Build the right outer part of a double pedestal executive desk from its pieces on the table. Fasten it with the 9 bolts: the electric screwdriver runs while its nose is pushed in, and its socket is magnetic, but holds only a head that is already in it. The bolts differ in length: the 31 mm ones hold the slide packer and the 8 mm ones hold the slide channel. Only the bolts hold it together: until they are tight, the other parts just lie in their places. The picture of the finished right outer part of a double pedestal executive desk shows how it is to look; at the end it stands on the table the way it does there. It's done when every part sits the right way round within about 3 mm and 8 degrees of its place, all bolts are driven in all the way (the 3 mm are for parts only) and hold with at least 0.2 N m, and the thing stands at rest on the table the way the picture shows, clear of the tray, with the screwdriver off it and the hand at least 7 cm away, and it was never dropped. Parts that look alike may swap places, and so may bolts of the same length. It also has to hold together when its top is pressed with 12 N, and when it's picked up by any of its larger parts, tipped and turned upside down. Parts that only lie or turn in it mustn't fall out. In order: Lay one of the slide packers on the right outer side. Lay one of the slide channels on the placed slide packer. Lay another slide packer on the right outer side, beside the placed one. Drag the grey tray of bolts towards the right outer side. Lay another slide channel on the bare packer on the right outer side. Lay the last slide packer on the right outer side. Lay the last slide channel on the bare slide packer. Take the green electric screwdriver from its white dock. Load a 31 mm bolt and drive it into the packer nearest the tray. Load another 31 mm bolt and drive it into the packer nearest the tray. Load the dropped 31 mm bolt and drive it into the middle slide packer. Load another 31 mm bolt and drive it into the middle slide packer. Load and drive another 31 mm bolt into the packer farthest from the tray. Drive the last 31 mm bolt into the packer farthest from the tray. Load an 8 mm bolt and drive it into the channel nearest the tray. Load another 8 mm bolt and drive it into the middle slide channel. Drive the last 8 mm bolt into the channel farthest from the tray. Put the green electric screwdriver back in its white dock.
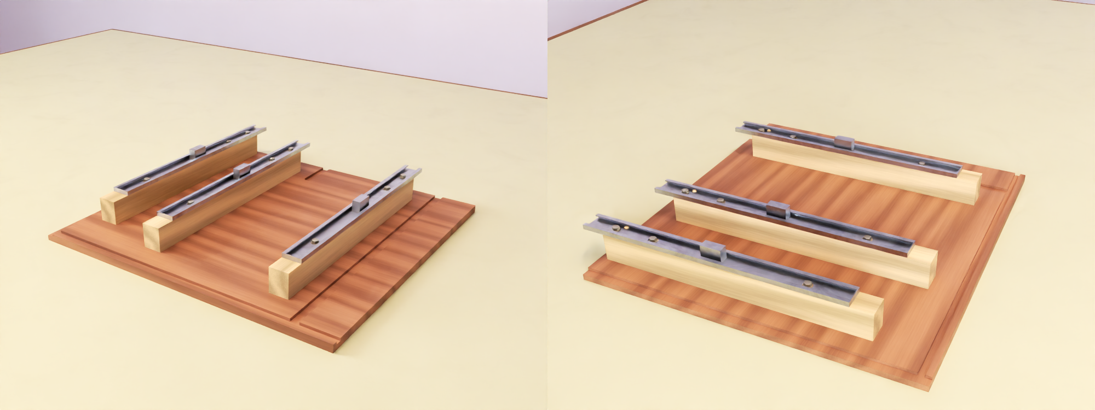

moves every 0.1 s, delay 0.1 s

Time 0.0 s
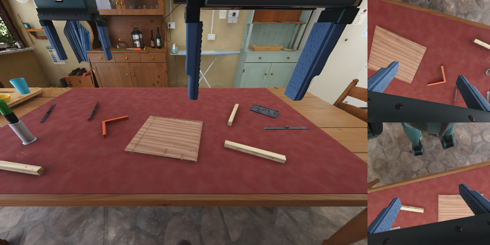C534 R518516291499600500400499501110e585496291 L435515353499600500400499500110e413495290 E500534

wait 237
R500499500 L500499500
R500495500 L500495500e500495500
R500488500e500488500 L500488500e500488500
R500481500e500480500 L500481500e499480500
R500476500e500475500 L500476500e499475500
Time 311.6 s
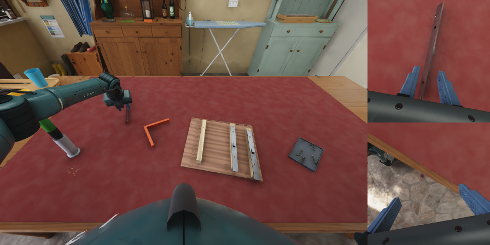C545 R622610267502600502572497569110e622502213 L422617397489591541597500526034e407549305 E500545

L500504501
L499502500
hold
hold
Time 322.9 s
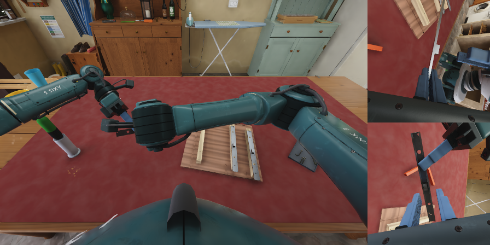C545 R475577328476570567476429566030e560547313 L461587333562563454524429434004e390551292 E500545

R500500499
hold
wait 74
R500502502
R499506504499501501500
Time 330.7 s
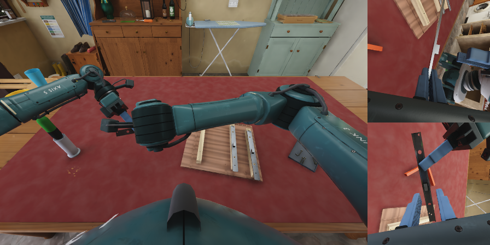C545 R475577329476570567476429566030e560548313 L461587333562563454524429434004e390551292 E500545

R498511507498502501500
R497515510497503502500
R496517511498503502500
R497516512498502501500
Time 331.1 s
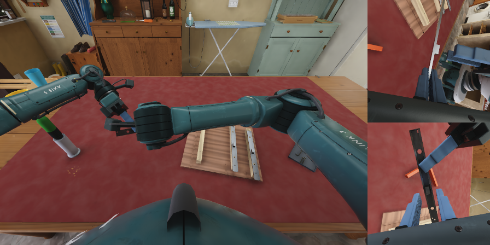C545 R473583333477572565481431569030e560551313 L461587333562563454524429434004e390551292 E500545

R497513509
R498508507
R498504504500500501500
hold
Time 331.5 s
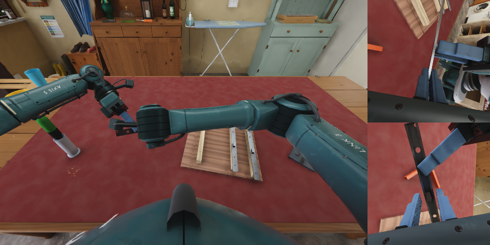C545 R472588336476573564481432570030e560553312 L461587333562563454524429434004e390551292 E500545

hold
R501500500500500500471
hold
R500500500
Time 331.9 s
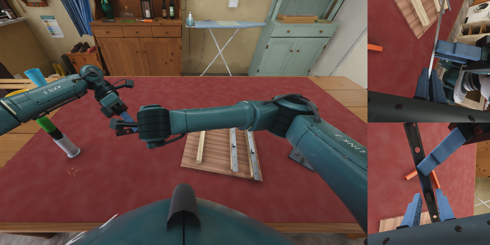C545 R472588336476573565482431570019e560553312 L461587333562563454524429434004e390551292 E500545

hold
hold
hold
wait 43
L500500500500500500522
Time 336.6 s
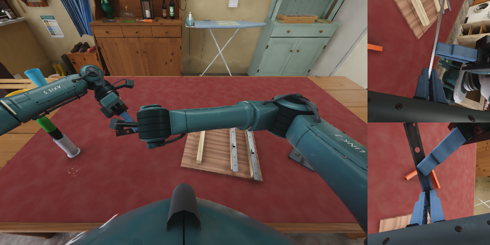C545 R472588336476573565482431570007e560553312 L461587333562563454524429434004e390551292 E500545

hold
hold
hold
hold
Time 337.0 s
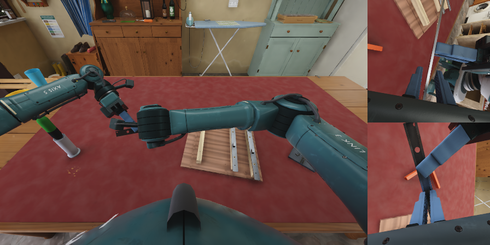C545 R472588336476573564482432571007e560553312 L461587333562563454524429434026e390551292 E500545

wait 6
L498498501
L495495503
L491492506
R501500500500501500500 L487489508
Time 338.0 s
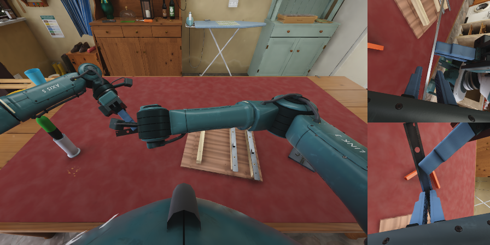C545 R472588336476573564482432571007e560553312 L459585334562563454524429434026e390550292 E500545

R503502501498503502500 L481486510
R507504502495507504500 L475485511
R512506504492511507500 L472485510501500501500
R516507505490515509500 L471485507502500503500
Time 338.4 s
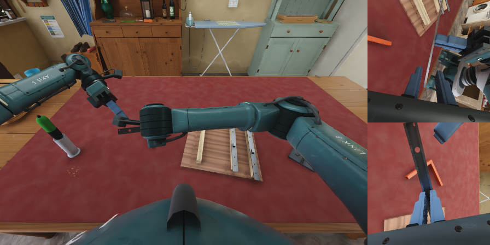C545 R476589337478576561493436577007e562556312 L448579339562564455524429433026e389547292 E500545

R519508505488519510500 L474486503505500507500
R522509506486521511500 L479486499508500511500
R522510506486522511500 L486487493510500515500
R522510506486523510500 L491487490512500518500
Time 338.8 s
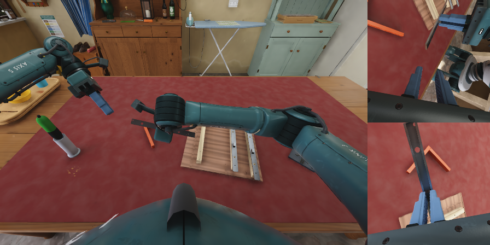C545 R485593340482584551528455585007e568562309 L439572338551578463534442426026e385541289 E500545

R522510506487524509500 L494486489514500520500
R523510506487524508500 L496485489515500521500
R523510505487524507500 L496485489514500520500
R522510505487525506500 L496485489513500519500
